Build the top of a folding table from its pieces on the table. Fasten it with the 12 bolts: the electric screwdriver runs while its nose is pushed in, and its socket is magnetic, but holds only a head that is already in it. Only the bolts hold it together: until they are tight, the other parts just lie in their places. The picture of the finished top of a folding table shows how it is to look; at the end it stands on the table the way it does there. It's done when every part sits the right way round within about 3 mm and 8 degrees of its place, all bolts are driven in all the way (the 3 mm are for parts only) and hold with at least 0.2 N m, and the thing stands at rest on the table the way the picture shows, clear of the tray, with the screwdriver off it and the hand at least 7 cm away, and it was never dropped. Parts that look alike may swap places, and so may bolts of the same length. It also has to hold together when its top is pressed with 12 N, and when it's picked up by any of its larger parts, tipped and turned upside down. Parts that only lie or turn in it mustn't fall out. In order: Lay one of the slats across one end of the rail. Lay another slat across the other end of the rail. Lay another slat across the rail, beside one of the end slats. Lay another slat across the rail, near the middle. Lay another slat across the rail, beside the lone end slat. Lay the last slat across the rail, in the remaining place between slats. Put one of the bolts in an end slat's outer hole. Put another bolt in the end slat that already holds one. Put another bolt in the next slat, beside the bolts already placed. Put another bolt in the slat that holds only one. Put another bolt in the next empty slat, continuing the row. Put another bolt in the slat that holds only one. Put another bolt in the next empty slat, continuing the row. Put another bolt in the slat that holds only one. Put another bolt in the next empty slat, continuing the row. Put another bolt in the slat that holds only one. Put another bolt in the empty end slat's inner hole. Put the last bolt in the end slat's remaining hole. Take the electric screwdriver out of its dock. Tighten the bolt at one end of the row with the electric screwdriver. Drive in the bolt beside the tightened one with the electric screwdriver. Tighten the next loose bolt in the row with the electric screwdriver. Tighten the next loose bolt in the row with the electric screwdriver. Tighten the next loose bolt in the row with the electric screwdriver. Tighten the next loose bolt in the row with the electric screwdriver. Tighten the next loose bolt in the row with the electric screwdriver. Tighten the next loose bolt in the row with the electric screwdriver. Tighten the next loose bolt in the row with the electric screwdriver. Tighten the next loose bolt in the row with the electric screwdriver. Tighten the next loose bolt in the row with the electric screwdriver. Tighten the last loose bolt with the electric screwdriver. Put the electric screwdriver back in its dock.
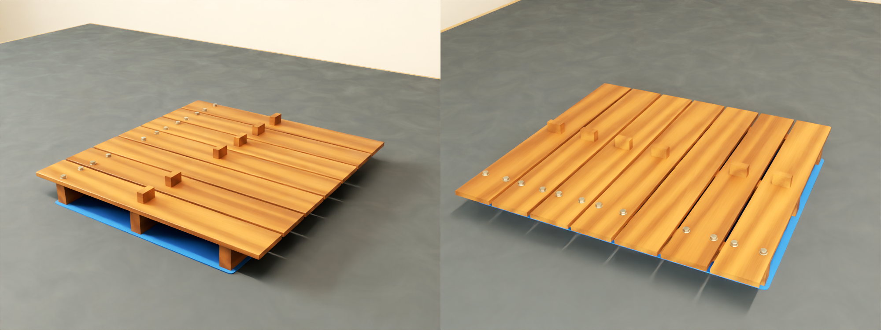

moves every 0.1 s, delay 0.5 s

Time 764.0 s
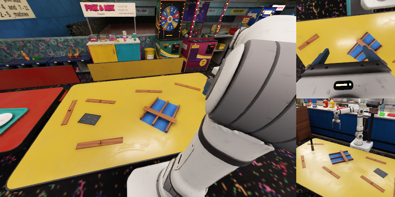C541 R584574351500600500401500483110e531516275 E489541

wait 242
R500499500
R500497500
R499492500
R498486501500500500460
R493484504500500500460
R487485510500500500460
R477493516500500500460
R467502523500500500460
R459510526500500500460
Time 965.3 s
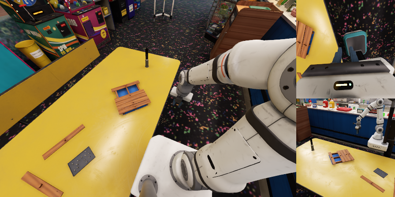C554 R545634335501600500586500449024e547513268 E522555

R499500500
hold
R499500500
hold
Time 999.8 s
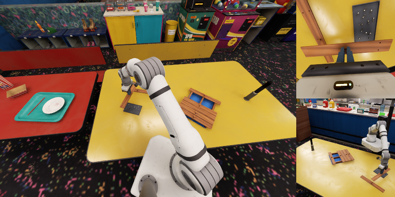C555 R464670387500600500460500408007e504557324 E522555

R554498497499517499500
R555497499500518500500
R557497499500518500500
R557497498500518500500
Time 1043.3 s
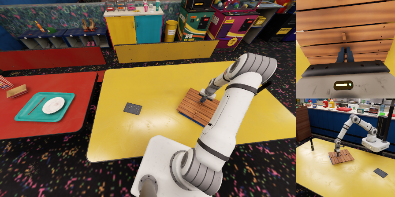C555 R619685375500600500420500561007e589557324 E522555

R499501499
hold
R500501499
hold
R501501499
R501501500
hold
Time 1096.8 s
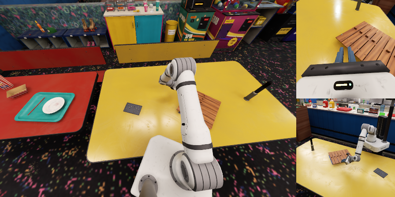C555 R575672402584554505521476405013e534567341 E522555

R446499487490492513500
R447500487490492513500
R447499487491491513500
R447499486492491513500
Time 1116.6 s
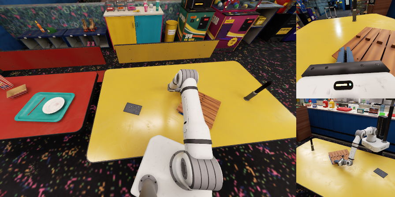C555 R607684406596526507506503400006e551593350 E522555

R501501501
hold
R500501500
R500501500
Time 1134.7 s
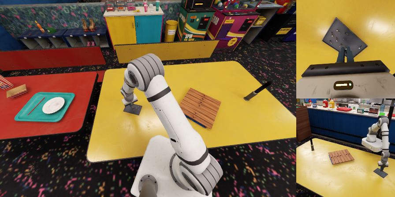C554 R468683364504600507413507450006e500551316 E522555

R554491516497489484500
R554492516496489484500
R554492515495489484500
R553494514495490484500
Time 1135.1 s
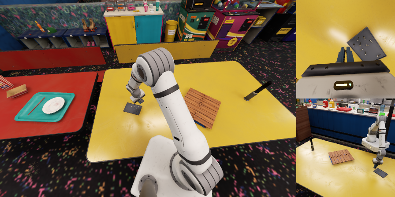C554 R488677369522597507425522438006e507548318 E522555

R553495514495490485500
R554496515494490485500
R555496515493490484500
R555497515492491484500
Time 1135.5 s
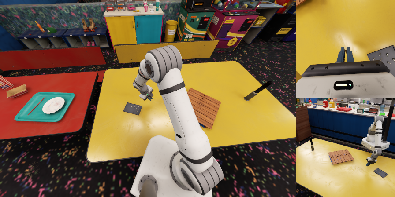C554 R510674376542591507442533426006e513549322 E522555

R554498515492491484500
R554498515492491484500
R553499514492492485500
R553500514491493485500
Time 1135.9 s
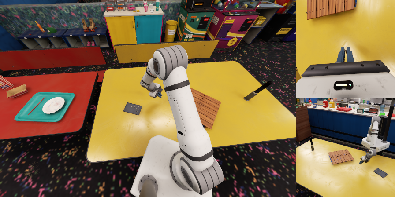C554 R532672382559581507460536416006e519552327 E522555

R554501514491493484500
R555502515490493484500
R555503515490493484500
R555505515490494485500
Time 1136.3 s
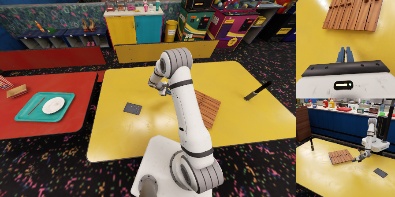C555 R554671388574567507479533408006e527558334 E522555

R554507515489495485500
R550508514490496486500
R544510513491496487500
R532512509494497490500
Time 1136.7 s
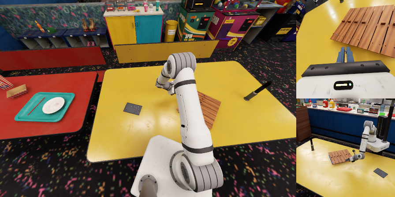C555 R576672394586551506494522403006e536567341 E522555

R520514506496498494500
R509513502498499497500
R503510500
R501506499
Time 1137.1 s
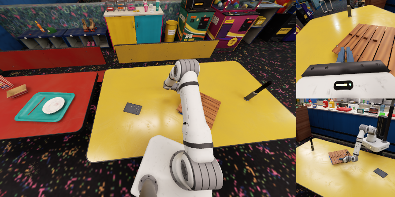C555 R597675400594533506503508400006e546579347 E522555

R500503500
hold
hold
hold
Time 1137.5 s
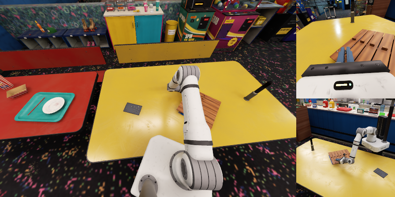C555 R605680402596526506506502400006e549587349 E522555

hold
hold
hold
hold
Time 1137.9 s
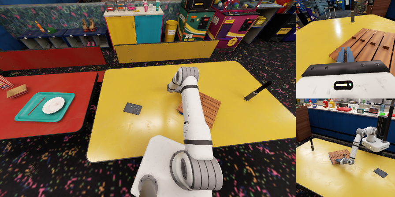C555 R605681402596526506506502400006e549588349 E522555

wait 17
R500500500
R500502502
R499503502
R499504501
R500503500
R500503500
R500502500
R500502501
R500501501
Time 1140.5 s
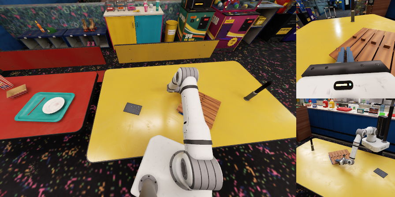C555 R605682403596526506506502400006e549589350 E522555

hold
R499500500
R499501499
hold
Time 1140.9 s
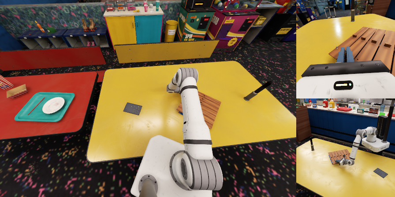C555 R605684403596526506506502400006e549590350 E522555

R500501499
hold
R501500499
R501500499
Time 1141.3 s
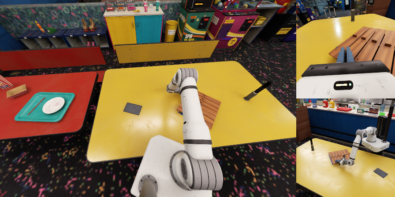C555 R605684403596526506506502400006e549590350 E522555

R501501500
R501501501
hold
R500501501
R500501500
R500502500
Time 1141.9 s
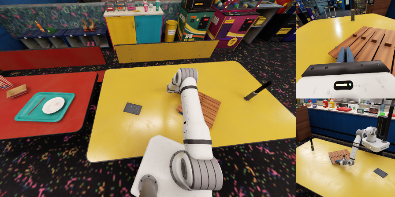C555 R605684402596526507506502400006e549591350 E522555

hold
R500502500
hold
hold
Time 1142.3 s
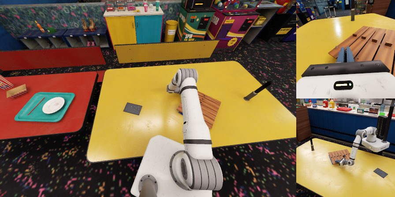C554 R605685403596526506506502400006e549591350 E522555

hold
hold
hold
hold
hold
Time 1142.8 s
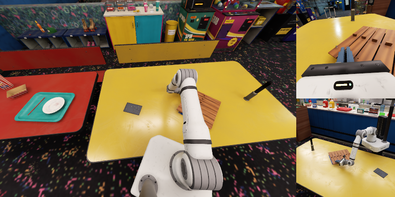C554 R605685403597525506506502400006e549592350 E522555

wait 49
R500502500500500501514
R500502500500500501504
hold
R500502499
hold
hold
hold
R500501500
R500500500
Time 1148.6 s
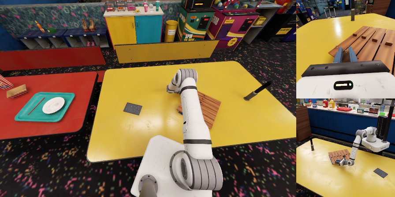C554 R605685403596526506506502400015e549591350 E522555

R499495500
R499490499501500501503
R494485498504501502500
R488484497508503503500
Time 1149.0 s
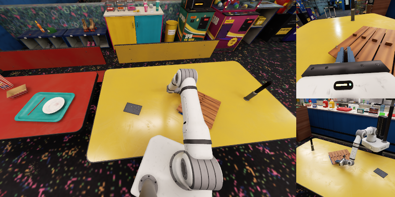C554 R605685403596526506506502400010e549591350 E522555

R478485495515505506500
R469487492522508509500
R464488490526510511500
R462490489526511511500
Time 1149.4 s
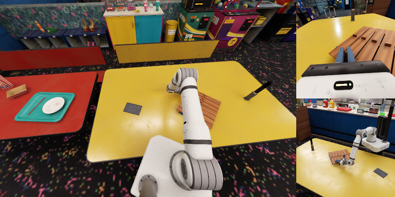C555 R605682403596527507506503400013e549587349 E522555

R462492489526513511500
R461494488526514512500
R460495489527515512500
R460495490526516512500
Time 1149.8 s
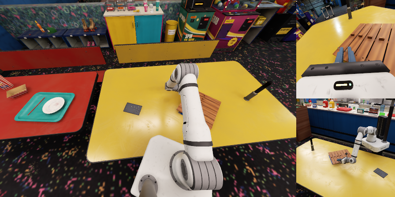C555 R594676400594535506496528404013e542577346 E522555

R460496490525517511500
R461497490524517511500
R462498489523518511500
R461498489523520512500
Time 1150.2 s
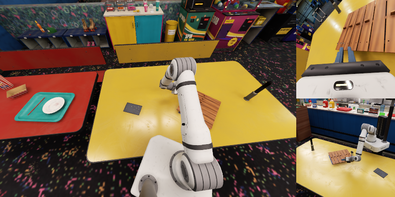C555 R578673395588547505473558424013e534568341 E522555

R461498489522521511500
R461497490521520511500
R462497490521521511500
R462498491520523511500
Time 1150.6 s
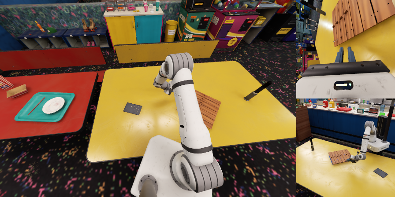C555 R562672391581559504448574458013e527561336 E522555

R461500491519524511500
R461500490519524510500
R462500489518524510500
R462500489517525510500
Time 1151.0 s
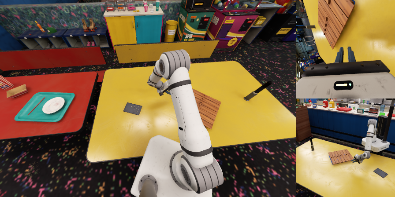C555 R546671387571570503430571499013e522556331 E522555

R462501490516526510500
R461501490515526510500
R460502489514527510500
R460502489514528510500
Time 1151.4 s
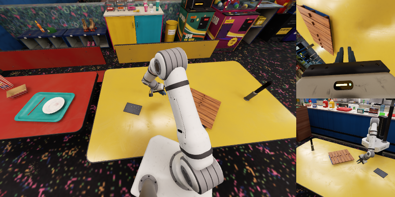C555 R530670383561579501428555542013e517553327 E522555

R461502490513528510500
R462502491511528510500
R461503491510528510500
R460504491509529509500
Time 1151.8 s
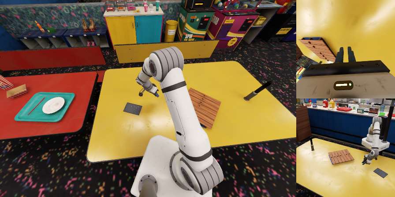C555 R514670379549587500444532577013e512551323 E522555

R460505490508530509500
R460506489508530509500
R461507490507530509500
R461508491505530509500
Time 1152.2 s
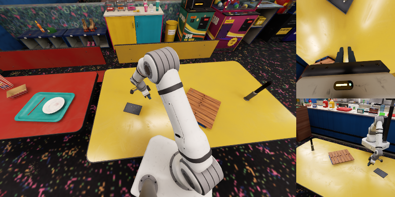C554 R498671375536593498477511597013e508550321 E522555

R462509491504529509500
R463511490503528508500
R469511491502524506500
R478512494501518505500
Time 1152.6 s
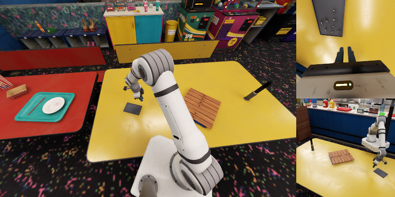C555 R482673371523597497519498598013e503551319 E522555

R489510497501510503500
R496506499
R499502500500501501500
hold
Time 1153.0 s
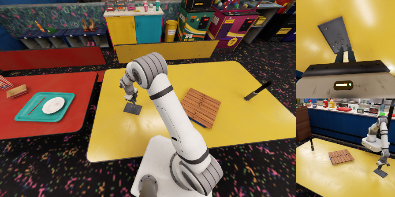C554 R466677367510599495557498582013e498554318 E522555

hold
R500500500
hold
hold
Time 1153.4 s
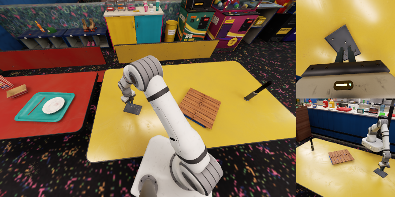C554 R462680366506600495568499574013e497556319 E522555

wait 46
R500500500
R499503500500499500500
R499507501
R498514502500498500500
R498518503
R497519503500499500500
R498516502500499500500
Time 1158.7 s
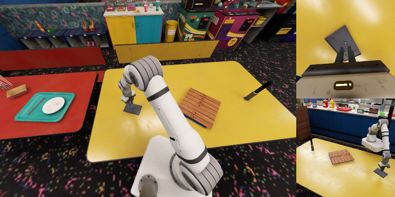C555 R462681366506600495568500574013e497557319 E522555

R499511501
R500507500
R500505500
R500504500
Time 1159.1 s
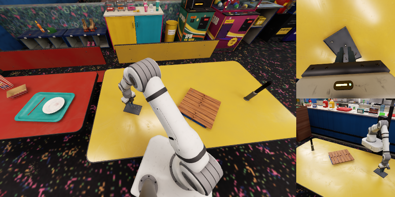C555 R461687367506600495566500575013e495562321 E522555

R499503500
R499503499
R500503499
hold
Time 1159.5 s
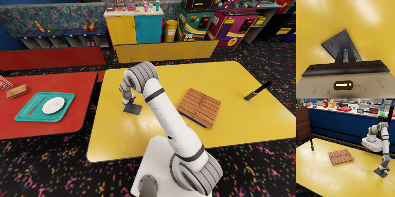C555 R461691368506600495566500576013e494564322 E522555

R501502500
R500502500500500500487
hold
hold
